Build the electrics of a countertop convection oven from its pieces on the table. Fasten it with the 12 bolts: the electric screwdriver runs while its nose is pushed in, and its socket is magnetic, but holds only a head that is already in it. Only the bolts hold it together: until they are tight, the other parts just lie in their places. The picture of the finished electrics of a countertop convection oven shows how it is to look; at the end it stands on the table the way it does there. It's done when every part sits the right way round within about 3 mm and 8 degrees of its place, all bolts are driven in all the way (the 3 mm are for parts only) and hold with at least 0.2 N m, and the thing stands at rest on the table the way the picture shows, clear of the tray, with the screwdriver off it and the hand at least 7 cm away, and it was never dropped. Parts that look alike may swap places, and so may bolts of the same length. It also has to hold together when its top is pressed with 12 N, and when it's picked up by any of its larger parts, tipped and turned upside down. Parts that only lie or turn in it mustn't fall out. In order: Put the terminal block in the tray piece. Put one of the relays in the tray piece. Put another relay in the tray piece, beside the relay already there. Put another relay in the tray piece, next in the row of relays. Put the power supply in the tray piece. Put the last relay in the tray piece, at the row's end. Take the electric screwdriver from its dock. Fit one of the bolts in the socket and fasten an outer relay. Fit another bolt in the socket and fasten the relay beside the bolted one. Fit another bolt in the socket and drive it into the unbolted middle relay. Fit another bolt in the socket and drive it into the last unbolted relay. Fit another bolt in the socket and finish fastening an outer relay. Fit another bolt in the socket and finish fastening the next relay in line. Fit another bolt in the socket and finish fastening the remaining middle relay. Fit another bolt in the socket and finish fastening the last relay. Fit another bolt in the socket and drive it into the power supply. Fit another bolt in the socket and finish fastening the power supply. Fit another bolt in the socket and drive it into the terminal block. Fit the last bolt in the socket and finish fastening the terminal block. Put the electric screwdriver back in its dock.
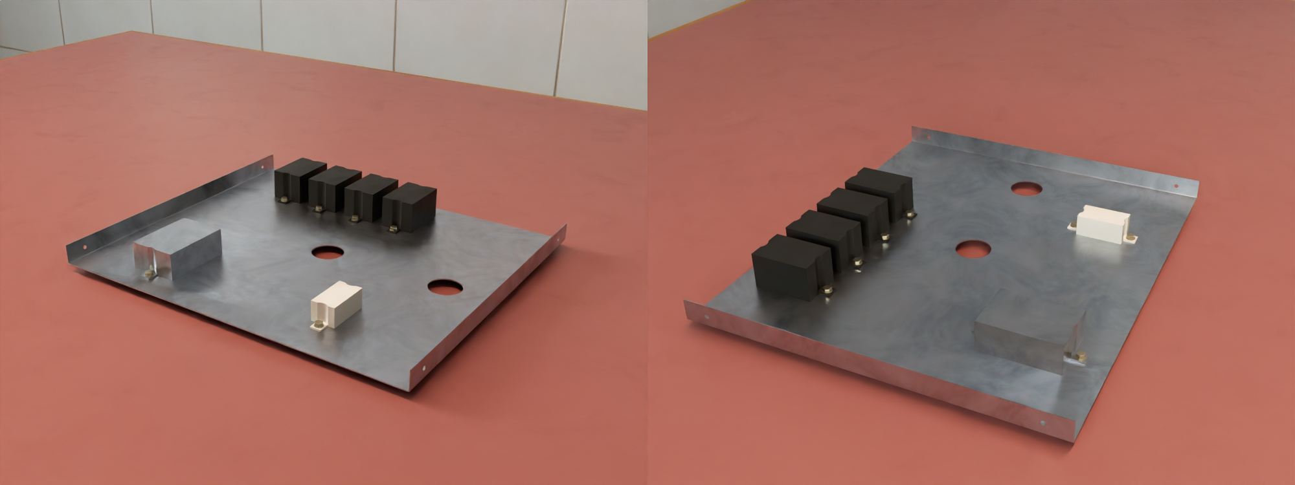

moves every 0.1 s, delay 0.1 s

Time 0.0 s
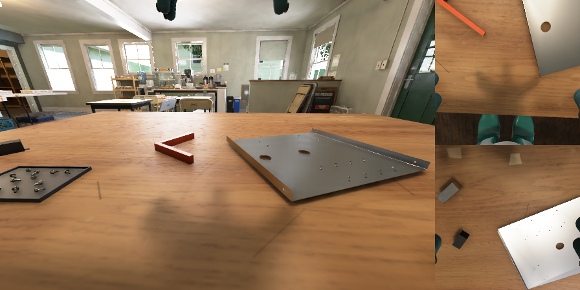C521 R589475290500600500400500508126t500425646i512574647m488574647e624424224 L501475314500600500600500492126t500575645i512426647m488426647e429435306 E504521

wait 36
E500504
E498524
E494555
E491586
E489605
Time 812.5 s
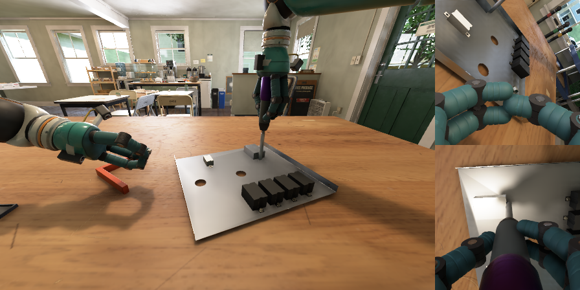C524 R532523352498600500536500407019t500482645i512517645m488519647e582470296 L466538317594534509533426441000t500505629i512496630m488497629e374476262 E500524

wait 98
R501511499t500524489i500483494m500479492
Rt500508497i500494498m500492498
Rt500499500i500501500m500501500
Rt500498500i500502500m500502500
Rt500497500i500503500m500503500
Rt500497500i500504500m500504500
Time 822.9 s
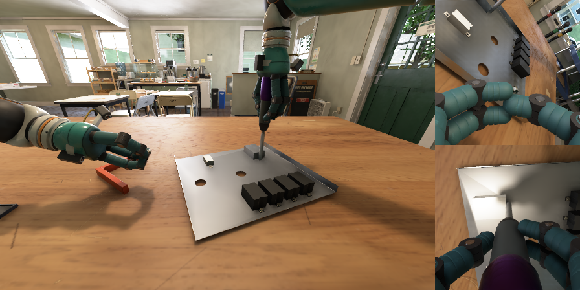C524 R532523352498600500535500407023t500479645i512518645m488521647e582470296 L466538317594534509533426441000t500505629i512496630m488497629e374476262 E500524

Rt500492500i500509501m500507500
Ri500509501
Ri500506501m500503500
Ri500502501
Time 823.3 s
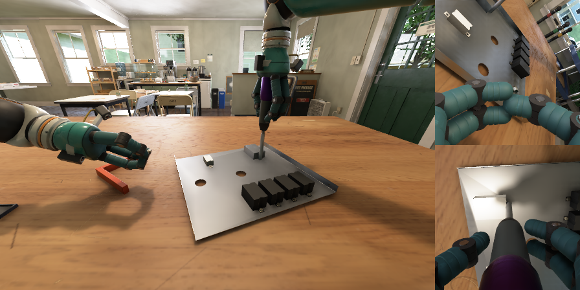C524 R532523352498600500535501407037t500473645i512526646m488527647e582470296 L466538317594534509533426441000t500505629i512496630m488497629e374476262 E500524

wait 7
R499509499
R498509498
R498509498
R498509498
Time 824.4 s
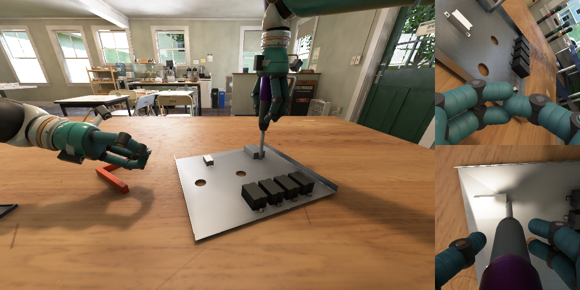C524 R531523352498600500535501407040t500471645i512528647m488528647e582470296 L466538317594534509533426441000t500505629i512496630m488497629e374476262 E500524

hold
R499510498t500504501i500494500m500494500
hold
Rt500504501i500494500
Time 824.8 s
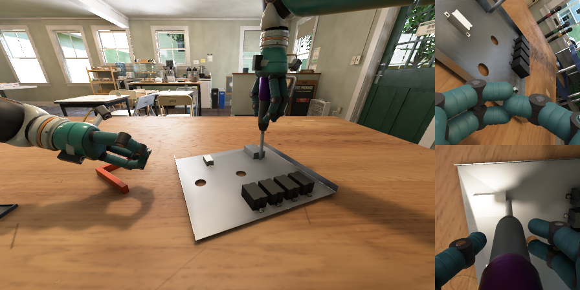C524 R531523351498600500535501407038t500471645i512527647m488527647e581470296 L466537317594534509533426441000t500505629i512496630m488497629e374476262 E500524

Rt500506500i500494500m500494500
Rt500506500i500494500m500494500
Rt500506500i500499500m500494500
Rm500499499
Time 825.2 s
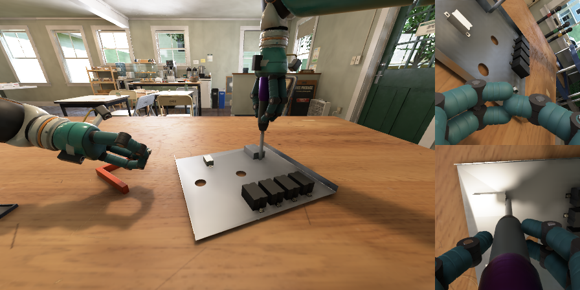C524 R531523351498600500535501407025t500478646i512521647m488520647e581471296 L466538317594534509533426441000t500505629i512496630m488497629e374476262 E500524

Rt500511496i500490497m500492497
Rt500522490i500480493m500482493
Rt500532482i500472488m500474488
hold
Rt500531483i500473488m500474489
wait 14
R501508500
R500507500
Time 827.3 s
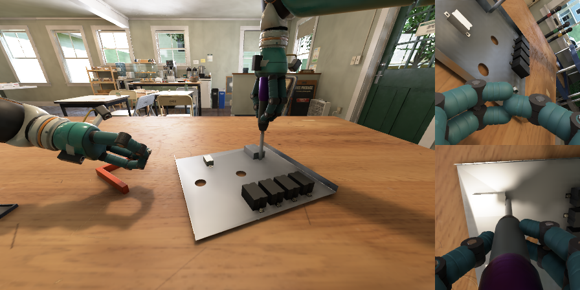C524 R531523351499600500535501406020t500481645i512519647m488518647e581471296 L466538317594534509533426441000t500505629i512496630m488497629e374476262 E500524

R500504500
R500500499
R500495499
R500491499
